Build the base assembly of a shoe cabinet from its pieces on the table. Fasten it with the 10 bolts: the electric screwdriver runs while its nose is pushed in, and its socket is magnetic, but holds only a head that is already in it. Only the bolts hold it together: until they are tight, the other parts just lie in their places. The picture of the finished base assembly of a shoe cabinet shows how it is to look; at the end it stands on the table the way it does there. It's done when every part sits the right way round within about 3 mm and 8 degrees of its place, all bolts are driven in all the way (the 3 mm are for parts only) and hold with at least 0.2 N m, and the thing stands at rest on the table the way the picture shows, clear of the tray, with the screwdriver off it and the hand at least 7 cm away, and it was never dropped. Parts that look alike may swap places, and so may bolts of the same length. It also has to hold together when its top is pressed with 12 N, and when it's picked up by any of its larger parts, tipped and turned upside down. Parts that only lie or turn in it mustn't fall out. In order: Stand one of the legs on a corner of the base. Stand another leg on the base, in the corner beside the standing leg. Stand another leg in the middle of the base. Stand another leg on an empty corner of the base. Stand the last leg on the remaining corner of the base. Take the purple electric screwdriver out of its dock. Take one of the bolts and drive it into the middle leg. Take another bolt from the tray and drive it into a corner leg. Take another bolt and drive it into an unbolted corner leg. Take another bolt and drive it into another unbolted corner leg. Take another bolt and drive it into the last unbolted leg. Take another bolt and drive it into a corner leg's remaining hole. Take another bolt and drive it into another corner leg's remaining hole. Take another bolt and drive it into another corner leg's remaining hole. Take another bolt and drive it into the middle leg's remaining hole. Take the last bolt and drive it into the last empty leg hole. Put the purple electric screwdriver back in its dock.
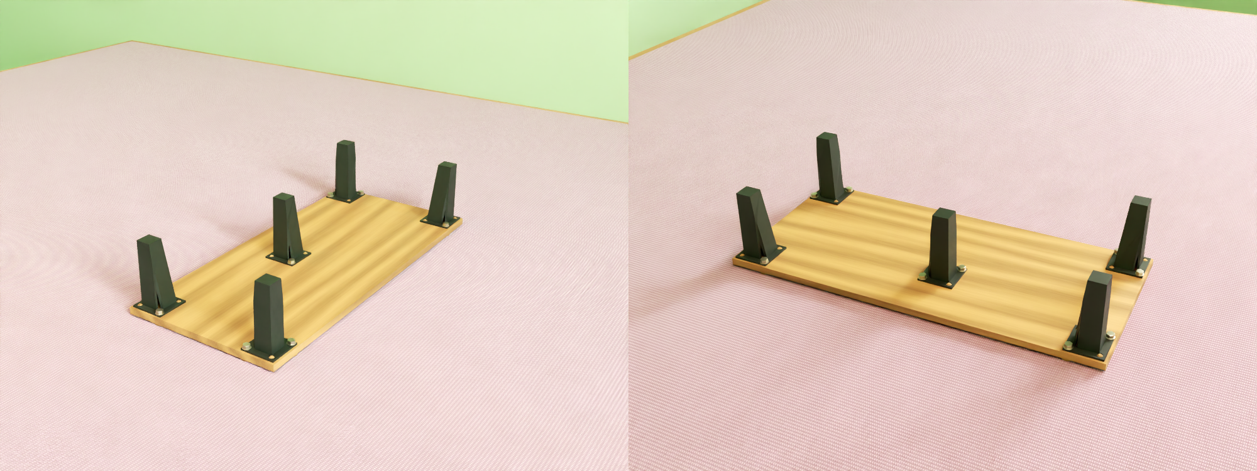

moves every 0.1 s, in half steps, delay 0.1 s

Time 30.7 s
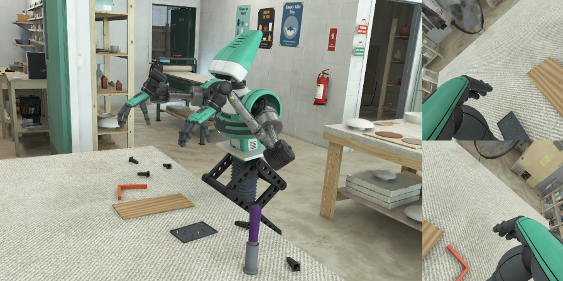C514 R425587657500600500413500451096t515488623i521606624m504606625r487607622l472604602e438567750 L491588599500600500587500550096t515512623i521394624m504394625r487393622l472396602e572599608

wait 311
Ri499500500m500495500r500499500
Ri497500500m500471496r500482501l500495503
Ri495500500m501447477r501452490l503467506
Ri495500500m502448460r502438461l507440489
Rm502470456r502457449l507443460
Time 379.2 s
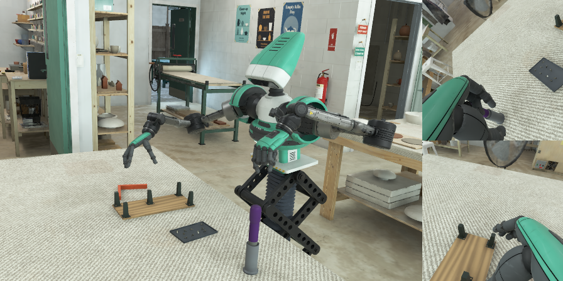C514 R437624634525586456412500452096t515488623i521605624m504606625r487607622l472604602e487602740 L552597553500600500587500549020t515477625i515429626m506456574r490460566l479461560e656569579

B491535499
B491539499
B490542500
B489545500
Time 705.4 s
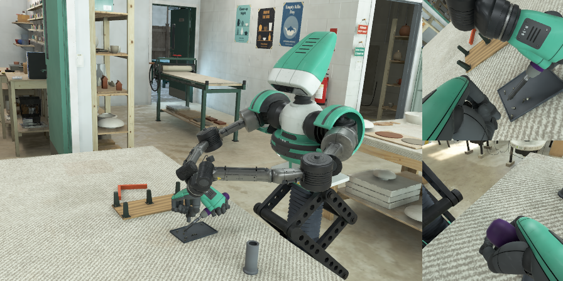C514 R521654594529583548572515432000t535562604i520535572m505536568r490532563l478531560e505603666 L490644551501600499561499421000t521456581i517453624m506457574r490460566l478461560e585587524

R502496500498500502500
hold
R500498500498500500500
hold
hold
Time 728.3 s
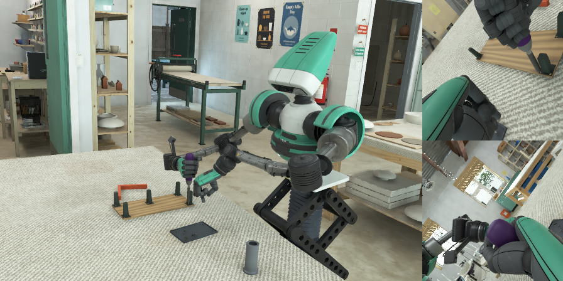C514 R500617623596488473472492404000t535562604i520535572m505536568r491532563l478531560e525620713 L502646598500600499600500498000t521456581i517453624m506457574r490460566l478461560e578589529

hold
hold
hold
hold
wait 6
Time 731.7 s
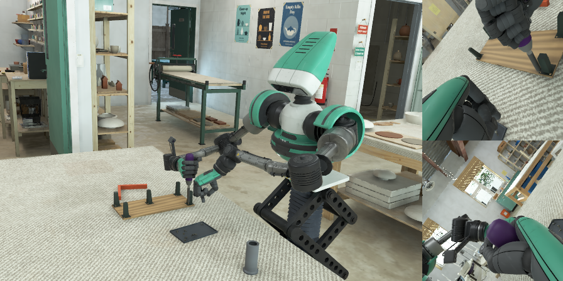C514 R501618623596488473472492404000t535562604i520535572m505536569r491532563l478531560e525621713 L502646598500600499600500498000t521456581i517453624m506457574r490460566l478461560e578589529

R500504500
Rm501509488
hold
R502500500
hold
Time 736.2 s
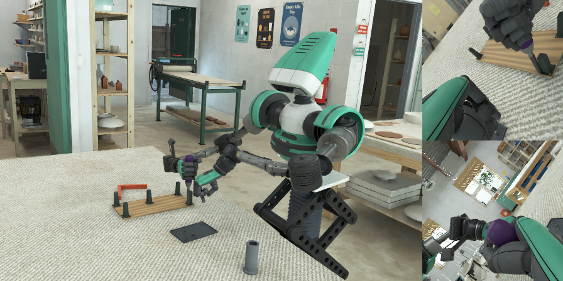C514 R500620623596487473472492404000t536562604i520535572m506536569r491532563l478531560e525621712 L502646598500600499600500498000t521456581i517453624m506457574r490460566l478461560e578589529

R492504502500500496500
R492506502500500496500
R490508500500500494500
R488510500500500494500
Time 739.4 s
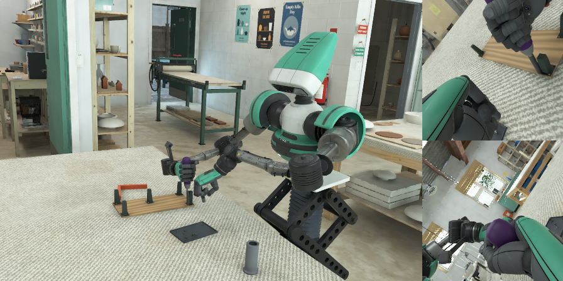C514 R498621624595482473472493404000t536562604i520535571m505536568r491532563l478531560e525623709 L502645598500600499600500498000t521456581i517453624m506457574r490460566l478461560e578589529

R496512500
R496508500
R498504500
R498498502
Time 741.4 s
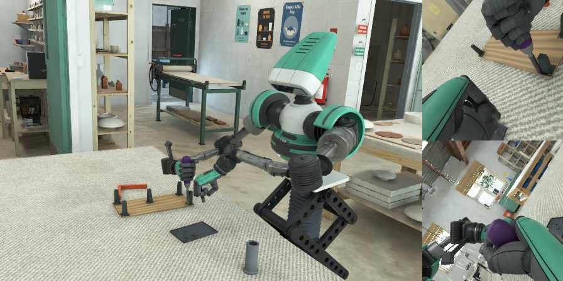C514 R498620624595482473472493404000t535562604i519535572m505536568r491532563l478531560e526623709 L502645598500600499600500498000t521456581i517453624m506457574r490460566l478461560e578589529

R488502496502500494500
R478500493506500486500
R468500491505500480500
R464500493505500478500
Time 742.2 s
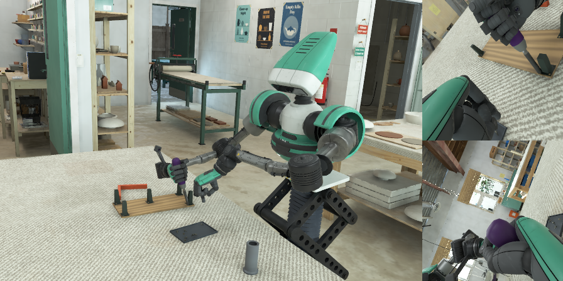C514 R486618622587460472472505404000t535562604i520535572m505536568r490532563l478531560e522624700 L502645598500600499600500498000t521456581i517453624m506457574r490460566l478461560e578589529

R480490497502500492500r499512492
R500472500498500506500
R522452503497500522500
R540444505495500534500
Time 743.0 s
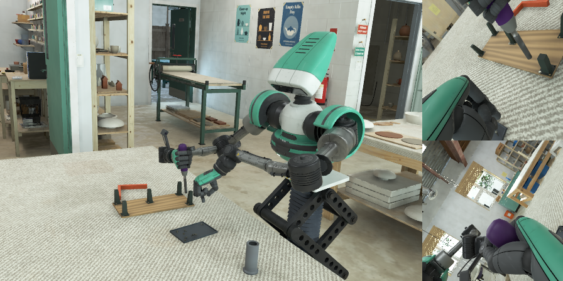C514 R495605623595482473472494404000t535562604i520535572m505536568r491532563l478531560e523622708 L502645598500600499600500498000t521456581i517453624m506457574r490460566l478461560e578589529

R512484502498500510500
hold
R500498500500500502500r499512491
hold
hold
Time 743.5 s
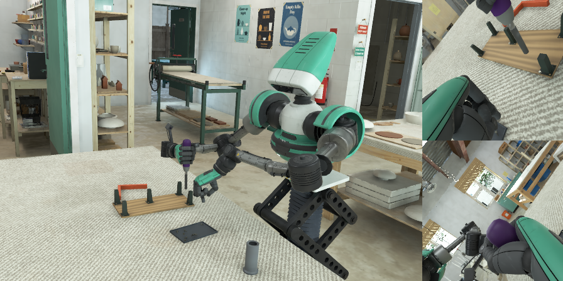C514 R497603623596487473472492404000t535562604i520535572m506536569r491532563l478531560e524621710 L501646598500600499600500498000t521456581i517453624m506457574r490460566l478461560e578589529

hold
hold
hold
hold
hold
hold
hold
Rm500509488
hold
hold
Rm501509488
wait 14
Rl499511489
hold
hold
hold
Rr499512492
hold
hold
hold
hold
hold
hold
hold
Rl500511488
hold
hold
hold
Rr499511491
hold
hold
hold
hold
hold
hold
Rl499510488
hold
hold
hold
hold
hold
hold
hold
Rl500511488
hold
hold
Rr498512492
Rm501509487
hold
hold
hold
hold
hold
hold
Rr499512491
hold
Rm501509488
hold
hold
hold
hold
hold
hold
Rr499512492
hold
hold
hold
hold
hold
hold
hold
hold
R502498500 L500498498
R506494498500498504500 L496498488500506500500
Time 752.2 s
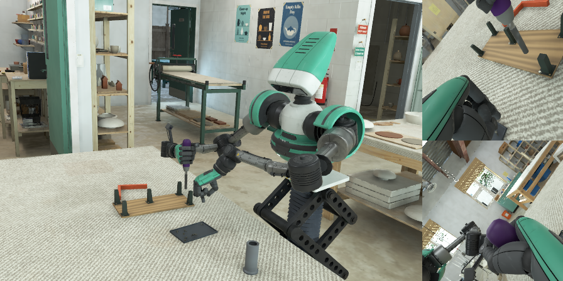C514 R497603623596487473472492404000t535562604i520535572m506536568r491532563l478531560e524621710 L502646598500600499600500498000t521456581i517453624m506457574r490460566l478461560e578589529

R512494496500496510500 L491498472500516500500
R530514487501490522500 L488500444500530500500
R549542480499484534500 L485500420500544500500
R563562476497478540500 L481498403502552498500
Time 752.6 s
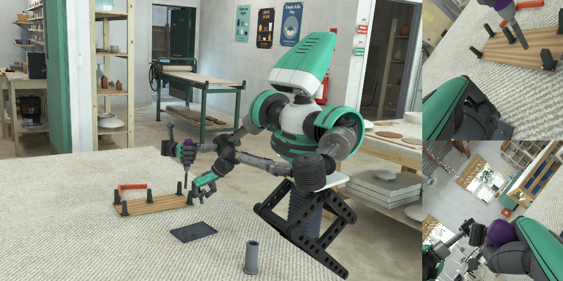C514 R501605621598497478478489403000t535562604i520535572m506536568r491532563l478531560e523621709 L499646590501600499599499483000t521456581i517453624m506457574r490460566l478461560e584586524

R569568478495478544500 L477492397502554500500
R571566478493478544500 L472490395502556500500
R569564480489476544500 L473488397500556502500
R569564480487476544500 L477492401500554502500
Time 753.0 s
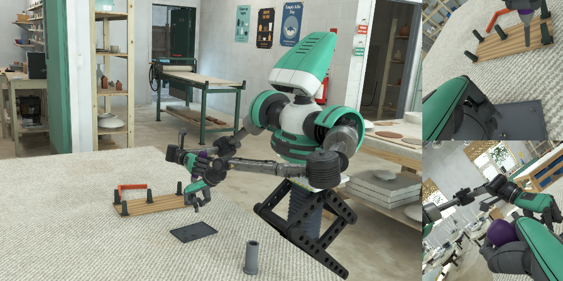C514 R514619617597522491495483402000t535562604i520535572m506536568r491532563l478531560e524623706 L495645571502600499587498451000t521456581i517453624m506457574r490460566l478461560e589583521

R571566480485478545500 L483498411502550502500
R571570478483478543500r499512491 L488500434502538500500
R569572478479478541500 L491498460500526500500
R567572480477478539500 L495496482
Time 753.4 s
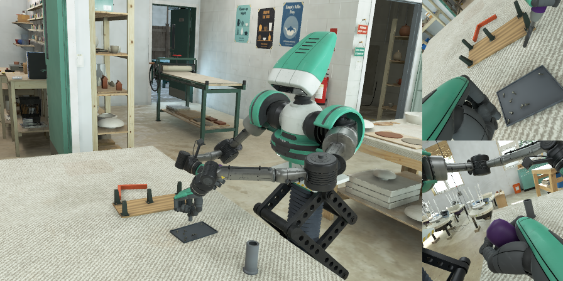C514 R530636613585553505521474406000t535562604i520535572m506536568r491532563l478531560e527628702 L491644552501600500564499423000t521456581i517453624m506457574r490460566l478461560e586586523

R567572484475478539500
R565568484473478537500
R562560484475480531500l499511489 L502500500500502500500
R546544486481486523500
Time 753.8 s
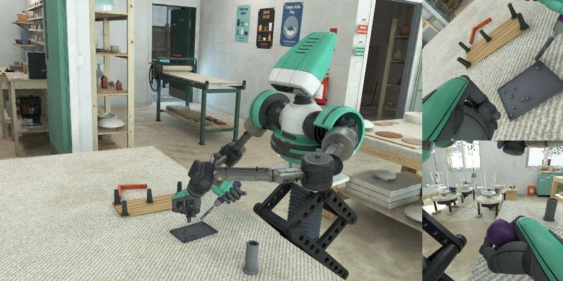C514 R542651610570572506541467415000t535562604i520535572m506536568r491532563l478531560e531631701 L490644551501600499562499421000t521456581i517453624m506457574r490460566l478461560e585586524

R532528493486492514500 L500500500500500500500
R516512497492496508500
hold
hold
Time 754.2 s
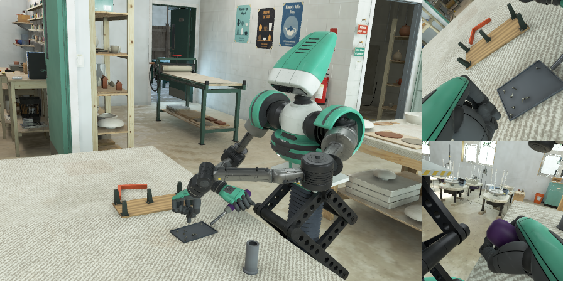C514 R549658607561579503552464422000t535562604i520535572m506536568r491532563l478531560e534633700 L490644551501600500561499421000t521456581i517453624m506457574r490460566l478461560e585586524

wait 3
R500498500498500502500
hold
Rl500511488
hold
hold
Rm500509489
Rr498512491
Ri501510483
hold
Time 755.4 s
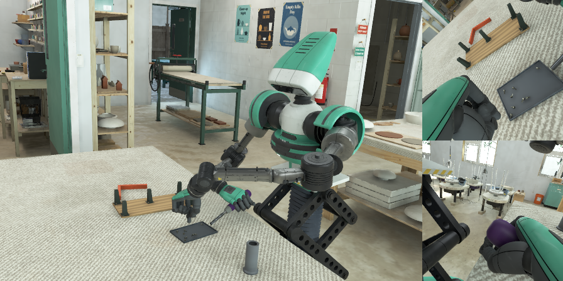C514 R549658607560580503552464422000t535562604i520535572m505536568r491532563l478531560e534633700 L490644551501600499561499421000t521456581i517453624m506457574r490460566l478461560e585586524

hold
hold
Ri502510483m501509488
hold
hold
hold
Rl499510488
hold
Rr499512492
hold
hold
hold
Rm501509488
hold
hold
hold
hold
hold
Rr499512491l500511488
hold
hold
hold
hold
Ri502510483
hold
hold
hold
hold
hold
hold
hold
hold
hold
hold
hold
hold
hold
hold
hold
hold
hold
hold
hold
hold
hold
hold
hold
hold
hold
hold
hold
hold
hold
hold
Rm501509487
hold
hold
hold
hold
hold
hold
hold
Rm501509488
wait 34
Rl499510488
hold
hold
hold
hold
hold
Rr498512492
hold
hold
hold
hold
hold
Rl500511488
hold
hold
hold
Rr499512491
hold
hold
hold
hold
hold
hold
Rm500509489
hold
hold
hold
hold
hold
hold
Rm501509488
Rl500511489
hold
Rr499512491
hold
hold
hold
hold
hold
hold
hold
hold
Ri502510482
Rm501509488
hold
Rl499510488
hold
hold
Rr499512492
hold
hold
hold
hold
Ri502510483
hold
hold
hold
hold
Rl500511488
hold
hold
hold
hold
hold
hold
Rr499511491
hold
hold
hold
hold
hold
Rr498512491
hold
hold
hold
hold
hold
Rr499512492
Ri501510483
hold
hold
hold
Ri502510483
hold
hold
hold
hold
hold
hold
hold
hold
hold
hold
hold
hold
hold
hold
Rr499512491
hold
hold
hold
hold
Rm501509487
hold
hold
hold
hold
hold
hold
Rm501509488
hold
Rl499511489
hold
hold
hold
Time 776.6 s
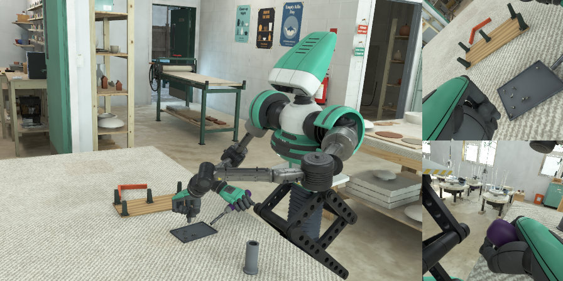C514 R549658607560580503552464422000t535562604i520535571m506536568r491532563l478531560e534633700 L490644551501600499561499421000t521456581i517453624m506457574r490460566l478461560e585586524

hold
hold
hold
hold
hold
hold
hold
hold
Rl499510488
hold
hold
hold
hold
hold
Rl500511488
hold
hold
hold
hold
hold
hold
Ri502510484
hold
hold
hold
hold
hold
hold
Rr498512492
hold
hold
hold
hold
hold
hold
hold
Rr499512491
hold
Rm500509489
hold
hold
hold
Ri502510483
hold
hold
Rm501509488
hold
hold
hold
hold
hold
hold
hold
hold
hold
Rl500511489
Rr499512492
hold
hold
hold
Rm501509488
hold
hold
hold
hold
hold
Rr499511491
hold
hold
hold
hold
Rl499510488
hold
hold
hold
hold
hold
hold
hold
Rl500511488
hold
hold
hold
hold
hold
hold
hold
Rr499512492
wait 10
Rm501509487
hold
hold
Rr498511491
hold
hold
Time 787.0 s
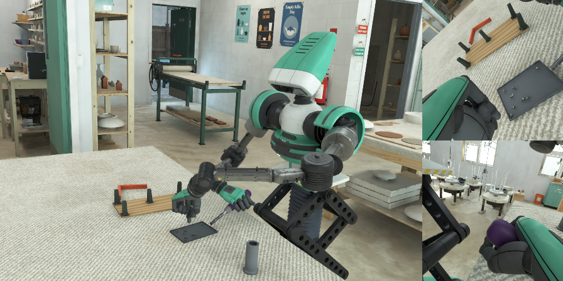C514 R549658607560580503552464422000t536562604i520535571m506536568r490532563l478531560e534633700 L490644551501600499561499421000t521456581i517453624m506457574r490460566l478461560e585586524

hold
hold
Rm501509488
hold
hold
hold
Ri501510483
Rr499512492
hold
hold
hold
hold
hold
Ri502510483
hold
hold
hold
hold
hold
hold
hold
hold
hold
hold
hold
Rr499512491
hold
hold
Rl499511489
hold
hold
hold
hold
hold
hold
hold
hold
hold
hold
hold
hold
hold
Rl500510488
hold
hold
hold
hold
Rm500509489
hold
hold
hold
hold
hold
hold
Rm501509488
hold
hold
hold
Ri502510483
hold
Rl500511488
hold
Rr499512492
hold
hold
hold
hold
hold
hold
hold
hold
Rm501509488
hold
hold
hold
hold
hold
Rr498511491l499510489
hold
hold
hold
hold
hold
hold
hold
Rr499512491
hold
hold
Rl500511488
hold
hold
Rr499512492
hold
hold
hold
hold
hold
hold
hold
hold
hold
hold
hold
hold
hold
hold
hold
Rr499512491
hold
hold
hold
hold
hold
hold
hold
hold
hold
hold
hold
Rm501509487
hold
hold
hold
hold
hold
hold
hold
Rm501509488
hold
hold
hold
hold
hold
hold
hold
hold
hold
Rr498512491
hold
hold
hold
hold
hold
hold
hold
hold
hold
hold
Rr499512492
hold
hold
hold
hold
hold
hold
hold
hold
hold
hold
hold
hold
Rm500509488
hold
hold
Rr499512491
hold
hold
Rm501509488
hold
hold
Rl499510489
hold
hold
hold
hold
hold
hold
hold
hold
hold
hold
Rm501509489
Rl500511488
hold
hold
hold
hold
hold
hold
hold
Rm501509488
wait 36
Rr498512492
hold
hold
hold
hold
hold
hold
Rr499512491
hold
hold
hold
hold
hold
Rm501509487
hold
hold
Ri501510484
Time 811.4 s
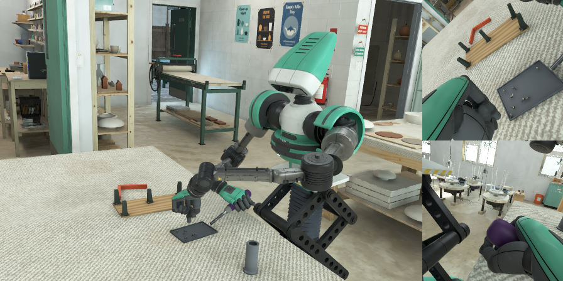C514 R549658607560580503552464422000t535562604i520535572m505536568r491532563l478531560e534633700 L490644551501600499561499421000t521456581i517453624m506457574r490460566l478461560e585586524

hold
hold
hold
hold
hold
hold
Ri502510484
hold
Rm501509488r499512492
hold
hold
hold
hold
hold
hold
Ri502510483
Rr499512491
hold
hold
hold
hold
hold
hold
hold
hold
Rm500509488
hold
hold
hold
Rm501509488
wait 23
Rr498512491
hold
hold
hold
hold
hold
Rm501509489
hold
hold
hold
Rr499512492
hold
hold
Rm501509488
hold
hold
hold
hold
hold
hold
hold
R500492500
R500480502r499512491
R486466498502506498500
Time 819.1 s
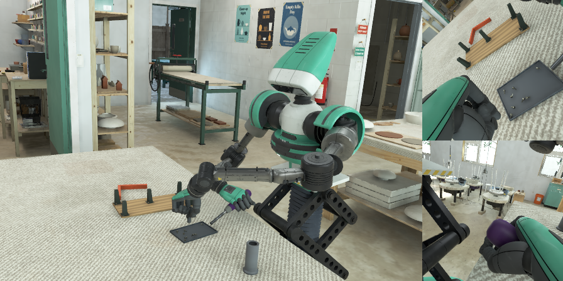C514 R549657608560580503552464422000t535562604i520535572m505536569r491532563l478531560e534632701 L490644551501600499561499421000t521456581i517453624m506457574r490460566l478461560e585586524

R460452491510514492500
R437446482513520484500
R425446478515526479500
R421446477517528477500 L498500502500496500500
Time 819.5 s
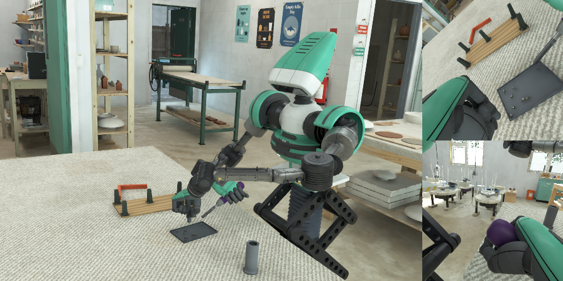C514 R538646604569572501537466413000t535562604i520535572m505536569r491532563l478531560e530631698 L490644551501600499561499421000t521456581i517453624m506457574r490460566l478461560e585586524

R419446477515528477500 L496500504502490498500
R419446477513528478500 L492502508504478494500e498492500
R419448477513528476500 L486504512508464492500
R419448477511528476500 L485504517512454492500
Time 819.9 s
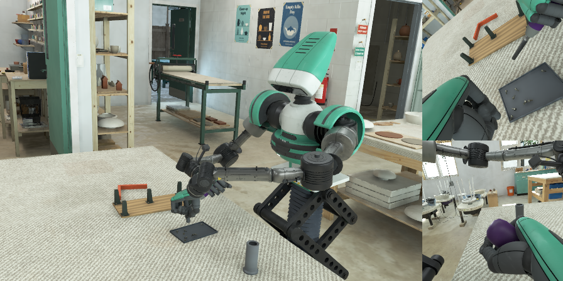C514 R523636600579561494515471406000t535562604i520535572m505536569r491532563l478531560e525628694 L489644552504600502570499428000t521456581i517453624m506457574r490460566l478461560e585586524

R417450477509528476500 L485504517514450492500
R417448477507530474500e473480481 L485502517514448492500
R417448475505530474500 L484502515514448494500
R419448477503528474500 L487502516516448495500e504486494
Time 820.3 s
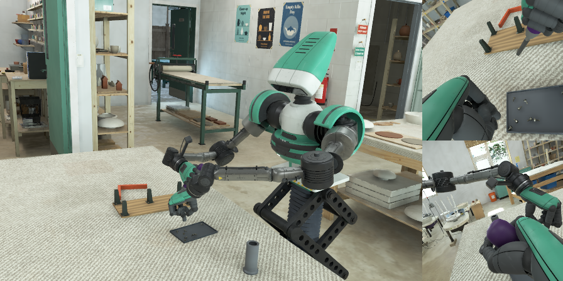C514 R504624594588543478487477404000t535562604i520535572m506536569r491532563l478531560e519624689 L485645556507599515592499462000t521456581i517453624m506457574r490460566l478461560e585585523

R423448479501528474500 L487504516516448495500
R427448478499530474500 L484504515516446497500
R425448474497530474500 L485508517516446499500
R423448475497528472500 L485508517516448501500
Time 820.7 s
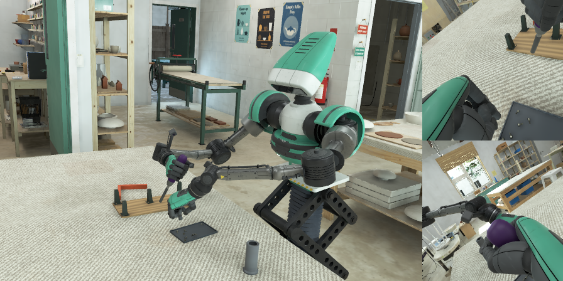C514 R488613588588524460464482409000t535562604i520535572m506536569r491532563l478531560e516621684 L482647560501596527600499499000t521456581i517453624m506457574r490460566l478461560e586582522

R423448477495528472500 L485506517518448501500
R425448478493530474500 L487506516518448503500
R425450478491530474500l500511489 L487506518516446505500
R429452478489528476500e489488484 L487504520514446506500e494522508
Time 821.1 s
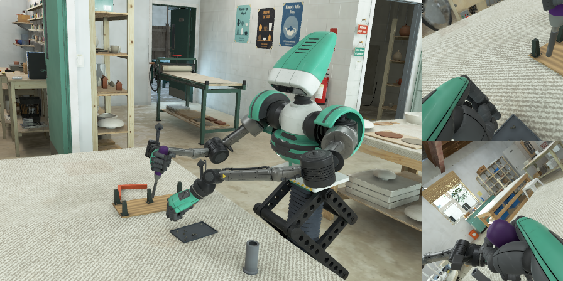C514 R471601583582504442443487419000t535562604i520535572m506536569r491532563l478531560e513618678 L478648563487592537593500536000t521456581i517453624m506457574r490460566l478461560e585585523

R433454478489528478500 L487504518514446508500
R443462484491524482500 L489506516514448510500
R462472489494516486500 L489506516512448512500
R480482493496510492500 L489506518510446512500e481536527
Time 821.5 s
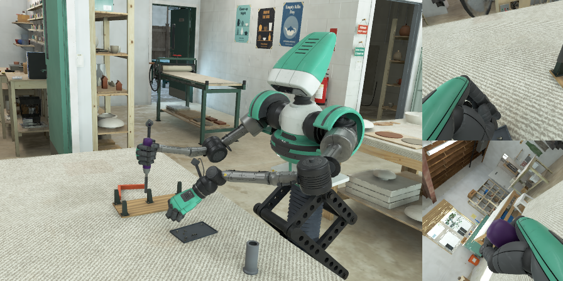C514 R459594579572490431431491429000t535562604i520535572m506536569r491532563l478531560e511616676 L475649567469588537577500564000t521456581i517453624m506457574r490460566l478461560e584590525

R492490498 L487506520510446514500
L485506521511448516500
L485506519509448516500
Rm501509487 L489506516504454512500e467526543
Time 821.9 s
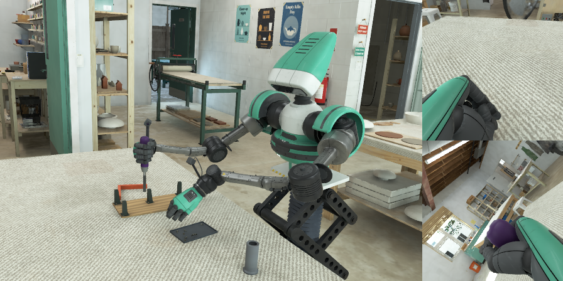C514 R457592579569487429428491431000t535562604i520535572m506536569r491532563l478531560e511616675 L471650571446580526544500590000t521456581i517453624m506457574r490460566l478461560e578600534

L492504514502466510500
L496504508502480506500
Rl499510488
hold
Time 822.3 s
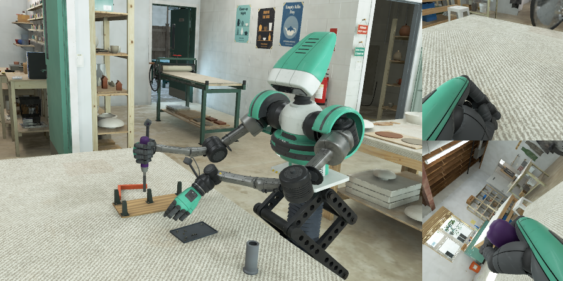C514 R457592579569487429428491431000t535562604i520535572m506536568r491532563l478531560e511616675 L469651572438577518528500596000t521456581i517453624m506457574r490460566l478461560e575603539

hold
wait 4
B500498500
Rm501509488 B502490500
B506477500
